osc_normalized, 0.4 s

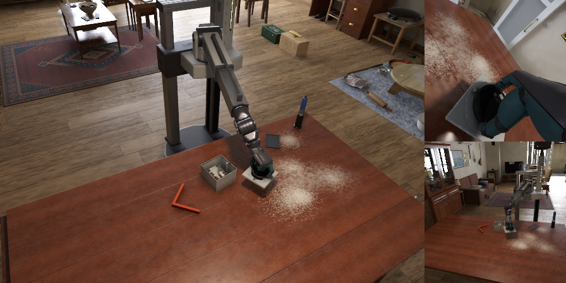R 860 -138 870, 3 -8 -100, 92 38 0, 77, tips 15 1 123, 24 93 122, 6 93 123, -8 28 63, -17 31 57. Base. Camera 1615 -844 1919, -65 38 -66, 47 88 3

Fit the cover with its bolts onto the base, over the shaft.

[-0.006, -0.240, 0.178, 0.003, 0.002, -0.078, -0.33, 0.000, 0.000, 0.000, 0.000, 0.000, 0.000, 0.000, 0.000, 0.000, 0.000, 0.000, 0.000, 0.000, 0.000, 0.000, 0.000, 0.000, 0.000]
